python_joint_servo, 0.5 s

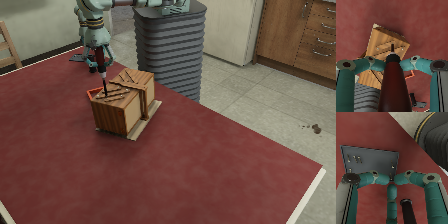R joints 68 39 -85 99 -139 100 83, 489 -201 75, 0 0 -100, -58 81 0, 11, tips 0 -14 133, 12 7 133, -12 7 133. L joints 117 58 -118 54 -115 115 -35, 518 578 338, 0 1 -100, 99 16 1, 26, tips 0 23 132, 18 -9 132, -17 -8 132. Torso joints 399. Base. Camera 634 1547 835, -29 -74 -61, -93 37 -1
right.servo_j([1.189, 0.688, -1.484, 1.723, -2.427, 1.752, 1.446])
right.gripper.move(0.011)
right.move_thumb(0.000, -0.014, 0.133)
right.move_index(0.012, 0.007, 0.133)
right.move_middle(-0.012, 0.007, 0.133)
left.servo_j([2.043, 1.011, -2.061, 0.947, -2.006, 2.006, -0.614])
left.gripper.move(0.026)
left.move_thumb(0.000, 0.023, 0.132)
left.move_index(0.018, -0.009, 0.132)
left.move_middle(-0.017, -0.008, 0.132)
torso.move(0.399)
base.move(0.000, 0.000, 0.000)

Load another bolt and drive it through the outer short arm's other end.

right.servo_j([1.189, 0.689, -1.484, 1.724, -2.427, 1.751, 1.447])
left.servo_j([2.040, 1.016, -2.058, 0.960, -2.006, 2.001, -0.605])
left.gripper.move(0.011)
left.move_thumb(0.000, 0.007, 0.121)
left.move_index(0.000, 0.002, 0.118)
left.move_middle(0.000, 0.003, 0.119)
